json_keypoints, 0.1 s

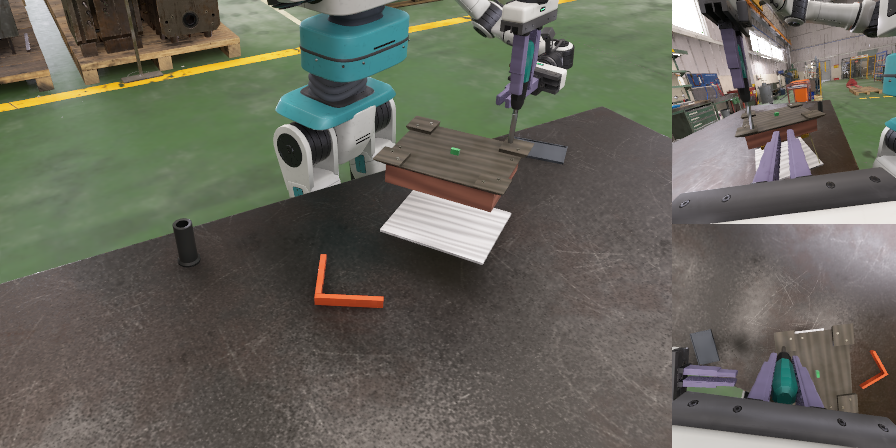R 540 -57 322, 7 -1 -100, -2 -100 0, 27. L 448 70 220, -1 -99 -14, -100 1 0, 13. Base. Camera 1045 -1125 802, -56 58 -59, 72 69 0
{"right": {"points": [531.2, -56.0, 441.7, 540.1, -33.2, 321.9, 539.3, -80.0, 322.1]}, "left": {"points": [448.9, 189.0, 236.2, 431.9, 70.2, 219.8, 464.6, 70.0, 219.8]}, "base": [0.0, 0.0, 0.000]}

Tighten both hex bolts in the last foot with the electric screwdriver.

{"right": {"points": [531.8, -60.0, 439.8, 534.7, -48.6, 319.9, 543.5, -66.6, 320.1]}, "left": {"points": [449.0, 188.8, 236.2, 432.0, 70.0, 219.9, 464.6, 69.8, 219.8]}, "base": [0.0, -0.1, 0.000]}
